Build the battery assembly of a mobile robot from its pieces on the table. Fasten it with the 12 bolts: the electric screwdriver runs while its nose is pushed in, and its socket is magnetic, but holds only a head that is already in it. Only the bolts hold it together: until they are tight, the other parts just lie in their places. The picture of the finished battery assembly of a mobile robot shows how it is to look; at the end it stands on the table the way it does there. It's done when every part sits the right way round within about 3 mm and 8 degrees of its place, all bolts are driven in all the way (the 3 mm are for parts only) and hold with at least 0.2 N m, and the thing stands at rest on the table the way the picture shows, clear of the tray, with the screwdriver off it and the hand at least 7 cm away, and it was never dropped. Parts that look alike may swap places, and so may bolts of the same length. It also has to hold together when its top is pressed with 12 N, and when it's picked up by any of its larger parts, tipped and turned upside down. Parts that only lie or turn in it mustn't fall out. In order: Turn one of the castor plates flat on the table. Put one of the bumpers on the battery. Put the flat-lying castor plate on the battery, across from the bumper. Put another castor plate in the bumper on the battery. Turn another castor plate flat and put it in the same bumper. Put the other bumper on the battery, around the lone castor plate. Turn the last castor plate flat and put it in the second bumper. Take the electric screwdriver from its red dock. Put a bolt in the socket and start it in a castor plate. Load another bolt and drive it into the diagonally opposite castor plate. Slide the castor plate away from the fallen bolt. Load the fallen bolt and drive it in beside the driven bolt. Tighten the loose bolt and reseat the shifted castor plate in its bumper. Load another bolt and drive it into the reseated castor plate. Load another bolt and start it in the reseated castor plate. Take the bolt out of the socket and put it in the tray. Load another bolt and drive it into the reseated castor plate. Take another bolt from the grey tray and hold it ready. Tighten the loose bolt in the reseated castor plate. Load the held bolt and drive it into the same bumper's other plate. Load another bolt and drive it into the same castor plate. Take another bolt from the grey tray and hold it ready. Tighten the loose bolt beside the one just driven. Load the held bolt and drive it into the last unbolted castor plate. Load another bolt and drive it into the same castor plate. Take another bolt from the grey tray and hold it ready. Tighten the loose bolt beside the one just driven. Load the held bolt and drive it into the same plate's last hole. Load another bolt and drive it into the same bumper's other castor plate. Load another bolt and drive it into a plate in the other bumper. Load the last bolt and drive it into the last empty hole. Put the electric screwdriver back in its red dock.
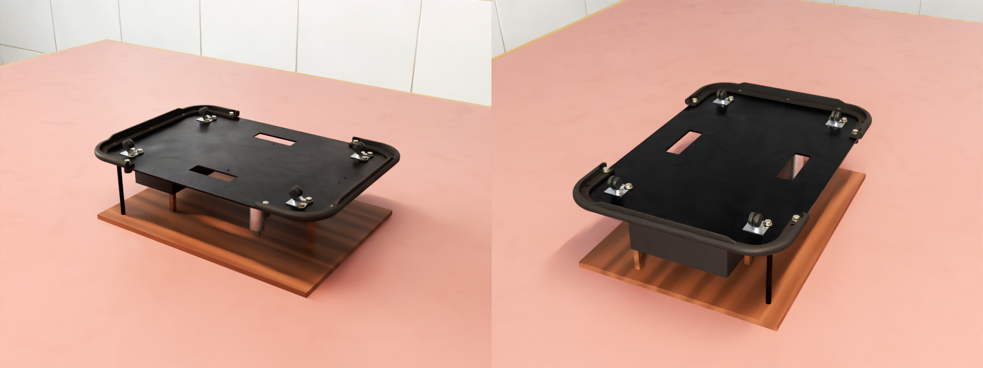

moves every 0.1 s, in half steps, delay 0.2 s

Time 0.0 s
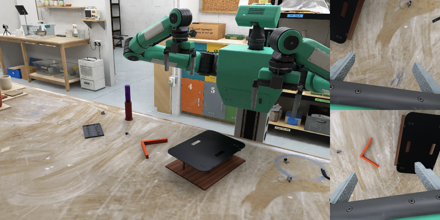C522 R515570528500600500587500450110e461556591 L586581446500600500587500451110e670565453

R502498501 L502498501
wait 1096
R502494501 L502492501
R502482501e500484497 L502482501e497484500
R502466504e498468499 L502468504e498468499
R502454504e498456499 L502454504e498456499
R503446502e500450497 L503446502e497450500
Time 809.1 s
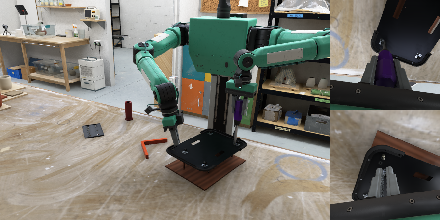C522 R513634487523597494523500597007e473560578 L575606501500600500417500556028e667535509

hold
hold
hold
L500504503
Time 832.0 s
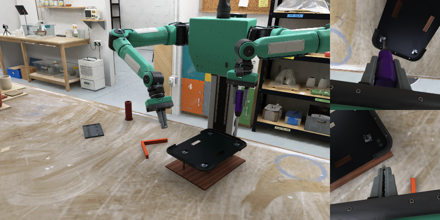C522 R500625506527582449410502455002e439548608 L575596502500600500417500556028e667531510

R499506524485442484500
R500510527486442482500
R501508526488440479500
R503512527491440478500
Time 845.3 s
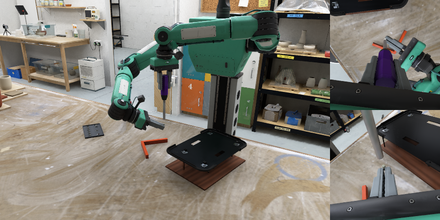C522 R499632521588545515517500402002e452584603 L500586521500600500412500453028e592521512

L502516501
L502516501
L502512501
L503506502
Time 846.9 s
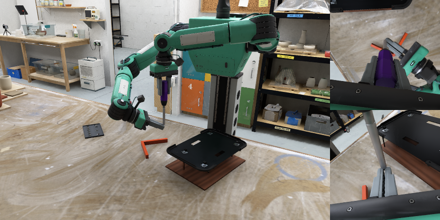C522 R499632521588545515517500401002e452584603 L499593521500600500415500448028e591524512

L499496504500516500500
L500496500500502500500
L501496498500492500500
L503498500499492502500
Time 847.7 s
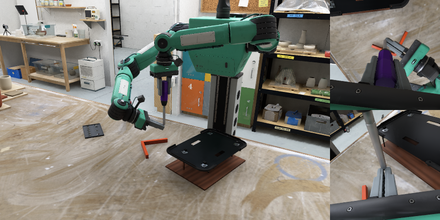C522 R499632521588545515517500401002e452584603 L499593521500600500412500453028e591524511

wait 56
R503498502500500500509
hold
hold
L503496502
R499496502
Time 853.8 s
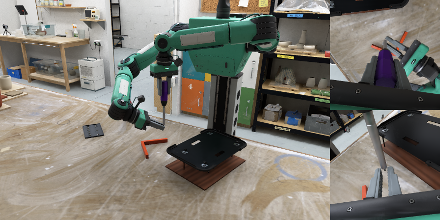C522 R499632521588545515517500401011e452584603 L499593521500600499412500453028e591524511

R494496501 L504492501
R491494498499502502500 L511490498
R492492497499508504500 L521488495e515492496
R496490492501514506525 L536490492
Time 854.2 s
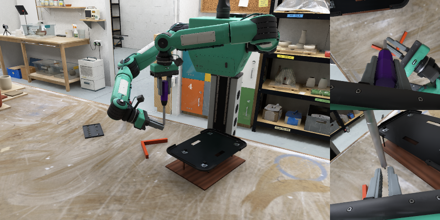C522 R498631520588545515517500401011e452584603 L500592521500600499412499453028e592524511

R498490486501522508500 L554490488
R504490478500532513500 L570494482
R509492474503542517500 L585496479
R514494471503550520500 L597498477
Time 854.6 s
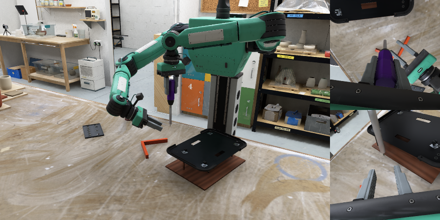C522 R497630518587550504504501400036e448583606 L508591518500600499412499453028e599522509

R515496469505556521500 L600502472501500498500
R518498469506558522500e474458515 L601504471
R519498467509558522500 L603506469
R518496469512558521500 L604506470e600506497
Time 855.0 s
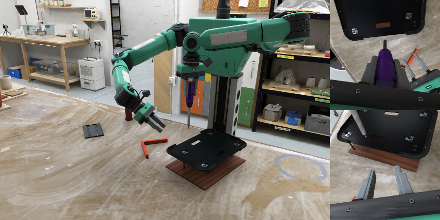C522 R500629511574562475466502406036e441579614 L529592513500600500412500453028e618521505

R516494472513558520500 L599506471
R516494475515558516500e515398446 L594506470
R515496479518556513500 L593508472e586514511
R514496481518556513500 L592510473
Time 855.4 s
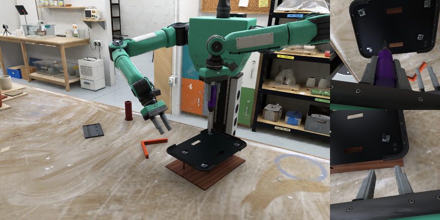C522 R503629504548575454430502429036e438563611 L551594506500600500412500453028e640523504

R517496480519556511500 L580510479
R517498480521558508500 L571512485
R516498482522560507500 L554510490
R516496482524560505500 L542510497
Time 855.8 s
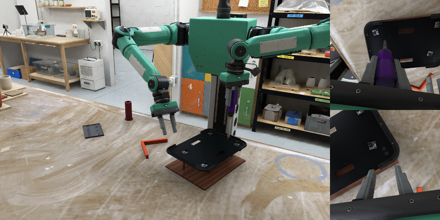C522 R507629499521585451407502464036e446544598 L569596500500600500412500453028e659526508

R517496483523560502500 L526508499500500500500
R517496483523558499500 L512506501
R519498484522558497500 L503500502
R522496484522558494500
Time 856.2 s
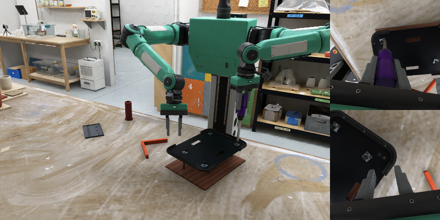C522 R511628494499593463400502508036e459540586 L577599499500600500412500453028e668529510

R525494486522558491500
R525494486520558490500
R524496488518556489500
R522496487517554487500
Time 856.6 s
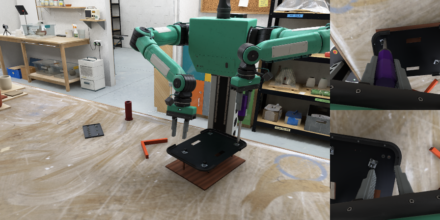C522 R516628490492598482414502550036e472542577 L578600499500600500412500453028e669529510

R521498488514546488500
R520502490510540490500
R515504494508530493500
R510506497505520494500
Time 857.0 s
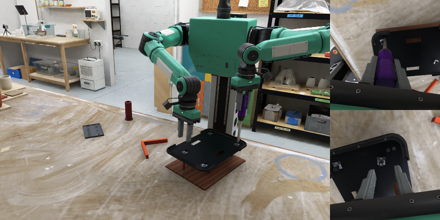C522 R521628487497600496439501579036e483547571 L578600499500600500412500453028e669529510

R504504498502510497500
R502504501501504498500
hold
hold
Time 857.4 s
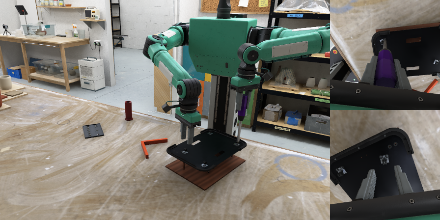C522 R523630486500600500450500586036e488550570 L578599499500600500412500453028e669529510

hold
hold
hold
hold
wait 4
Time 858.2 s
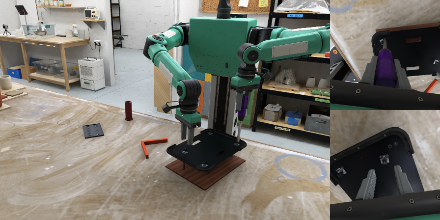C522 R523630486500600500450500587036e488551570 L578600499500600500412500453028e669529510

hold
hold
hold
hold
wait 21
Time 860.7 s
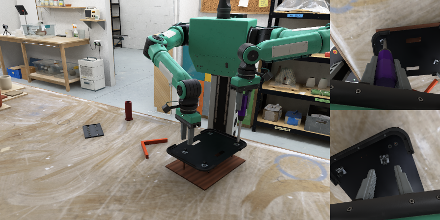C522 R523630486500600500450500587036e488551570 L578599499500600500412500453028e669529510

hold
hold
hold
hold
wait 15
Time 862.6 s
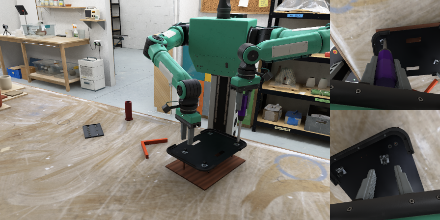C522 R523630486500600500450500587036e488551570 L578599499500600500412500453028e669529510

hold
hold
hold
hold
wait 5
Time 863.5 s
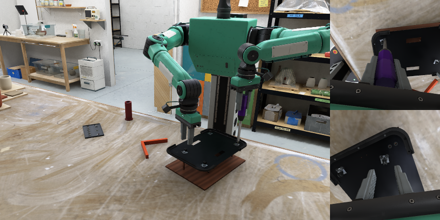C522 R523630486500600500450500587036e488551570 L578600499500600500412500453028e669529510

hold
hold
hold
hold
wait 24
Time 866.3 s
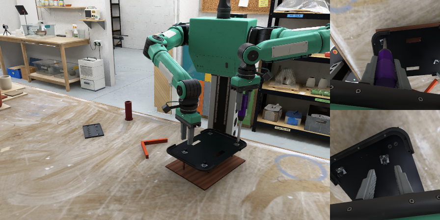C522 R523630486500600500450500587036e488551570 L578600499500600500412500453028e669529510

hold
hold
hold
hold
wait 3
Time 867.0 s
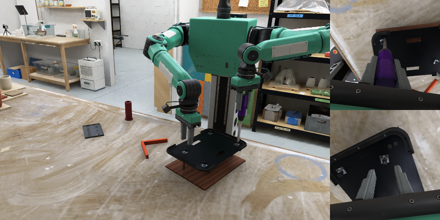C522 R523630486500600500450500587036e488551570 L578599499500600500412500453028e669529510

hold
hold
hold
hold
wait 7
